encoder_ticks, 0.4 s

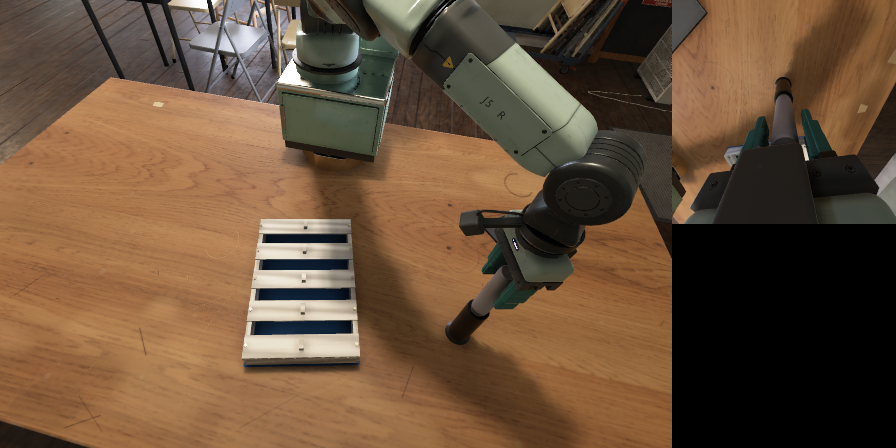R joints -17 63 47 66 -45 68 -42, 482 358 201, 0 0 -100, 97 25 1, 48. Camera 777 154 651, -61 -11 -79, -22 97 4
1858,2770,2583,2799,1536,2822,1575,48

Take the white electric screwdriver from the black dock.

1855,2787,2571,2805,1528,2796,1581,48
